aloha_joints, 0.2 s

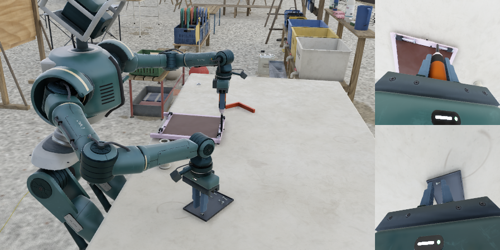R joints 72 49 -83 96 -102 84 -8, 478 -251 42, 0 0 -100, -80 59 0, 19. L joints 71 56 -61 92 -100 103 32, 488 339 152, 0 0 -100, 1 -100 0, 30. Torso joints 335. Base. Camera 602 -1196 738, -16 90 -41, 98 17 1
[1.234, 0.983, -1.069, 1.606, -1.751, 1.791, 0.564, 0.27, 1.257, 0.863, -1.455, 1.667, -1.786, 1.468, -0.132, 0.17, 0.335, 0.000, 0.000, 0.000]

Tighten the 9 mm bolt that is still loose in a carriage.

[1.223, 0.984, -1.074, 1.604, -1.756, 1.777, 0.560, 0.00, 1.258, 0.860, -1.455, 1.664, -1.786, 1.470, -0.133, 0.17, 0.334, 0.000, 0.000, 0.000]
